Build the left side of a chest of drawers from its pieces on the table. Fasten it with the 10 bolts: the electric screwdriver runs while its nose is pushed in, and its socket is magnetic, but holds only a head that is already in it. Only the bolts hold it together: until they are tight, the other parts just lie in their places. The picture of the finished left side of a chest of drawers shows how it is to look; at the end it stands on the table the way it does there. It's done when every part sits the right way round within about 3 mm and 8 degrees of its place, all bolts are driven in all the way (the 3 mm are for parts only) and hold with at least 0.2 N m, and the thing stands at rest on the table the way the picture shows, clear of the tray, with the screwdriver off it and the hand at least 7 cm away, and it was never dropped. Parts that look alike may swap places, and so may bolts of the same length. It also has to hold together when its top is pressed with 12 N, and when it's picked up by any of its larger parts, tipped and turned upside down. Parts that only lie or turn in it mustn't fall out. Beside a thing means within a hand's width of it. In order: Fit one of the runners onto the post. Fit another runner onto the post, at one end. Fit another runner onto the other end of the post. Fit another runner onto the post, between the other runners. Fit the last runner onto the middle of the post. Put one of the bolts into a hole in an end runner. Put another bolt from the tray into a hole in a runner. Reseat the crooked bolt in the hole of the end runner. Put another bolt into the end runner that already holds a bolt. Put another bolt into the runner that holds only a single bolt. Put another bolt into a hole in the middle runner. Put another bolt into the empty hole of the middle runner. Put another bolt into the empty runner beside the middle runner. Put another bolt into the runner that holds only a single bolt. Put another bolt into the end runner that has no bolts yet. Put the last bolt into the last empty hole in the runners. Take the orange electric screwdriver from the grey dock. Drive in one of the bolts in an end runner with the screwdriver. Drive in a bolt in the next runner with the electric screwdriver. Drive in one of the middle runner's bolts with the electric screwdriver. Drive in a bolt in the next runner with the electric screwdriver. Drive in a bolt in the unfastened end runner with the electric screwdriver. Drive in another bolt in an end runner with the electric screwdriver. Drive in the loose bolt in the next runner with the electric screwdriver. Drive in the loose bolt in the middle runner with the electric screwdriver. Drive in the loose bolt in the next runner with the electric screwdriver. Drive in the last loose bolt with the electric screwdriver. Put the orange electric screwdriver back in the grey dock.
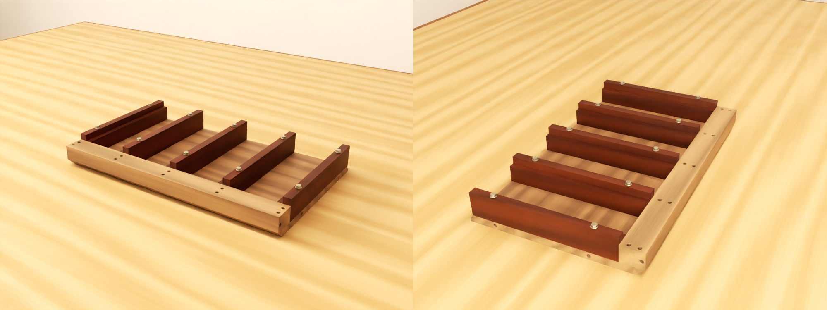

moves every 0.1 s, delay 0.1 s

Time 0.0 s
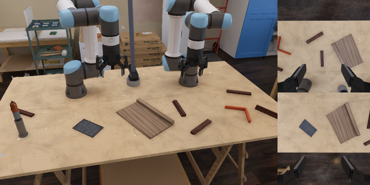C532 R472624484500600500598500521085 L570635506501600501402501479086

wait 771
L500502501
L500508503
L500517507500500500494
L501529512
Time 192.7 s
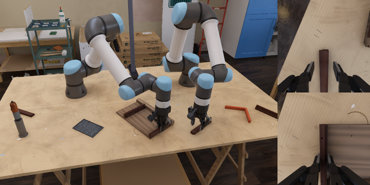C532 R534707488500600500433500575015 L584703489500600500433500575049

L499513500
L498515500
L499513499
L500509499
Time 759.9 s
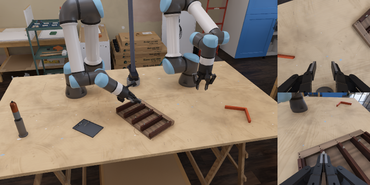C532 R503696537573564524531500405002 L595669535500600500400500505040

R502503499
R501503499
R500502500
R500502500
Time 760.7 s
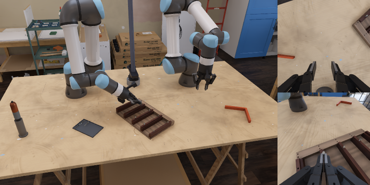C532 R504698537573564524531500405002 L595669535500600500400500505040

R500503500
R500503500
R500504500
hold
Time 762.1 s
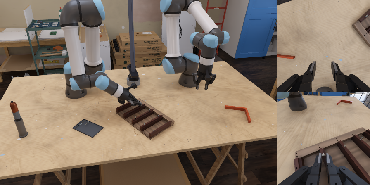C532 R504700537573564524531500405011 L595669535500600500400500505040

hold
hold
hold
hold
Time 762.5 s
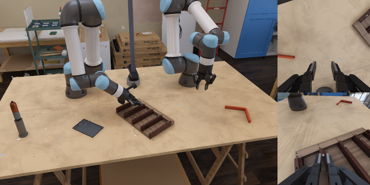C532 R504700537573564524531500405011 L595669535500600500400500505040

hold
hold
hold
hold
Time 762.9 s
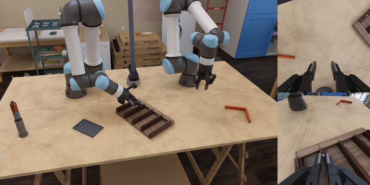C532 R504700537573564524531500405011 L595669535500600500400500505040

hold
hold
hold
hold
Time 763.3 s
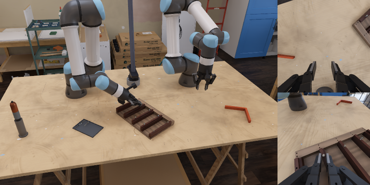C532 R504700537573564524531500405011 L595669535500600500400500505040

hold
hold
hold
hold
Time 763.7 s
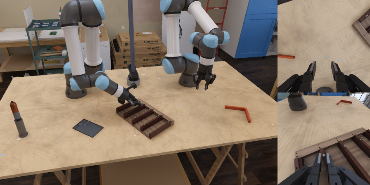C532 R504700537573564524531500405011 L595669535500600500400500505040

hold
hold
hold
hold
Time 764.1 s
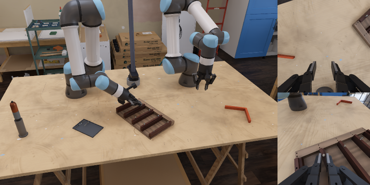C532 R504700537573564524531500405011 L595669535500600500400500505040

hold
hold
hold
hold
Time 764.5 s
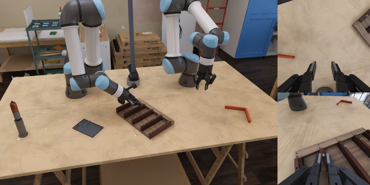C532 R504700537573564524531500405011 L595669535500600500400500505040

hold
hold
hold
hold
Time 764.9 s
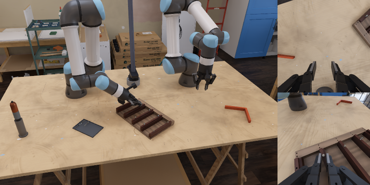C532 R504700537573564524531500405011 L595669535500600500400500505040

hold
hold
hold
hold
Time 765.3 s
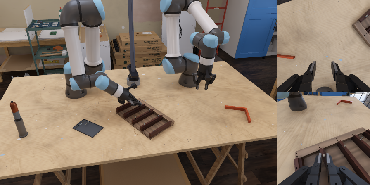C532 R504700537573564524531500405011 L595669535500600500400500505040

hold
hold
hold
hold
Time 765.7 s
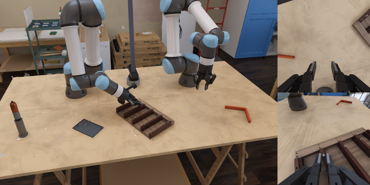C532 R504700537573564524531500405011 L595669535500600500400500505040

hold
hold
hold
hold
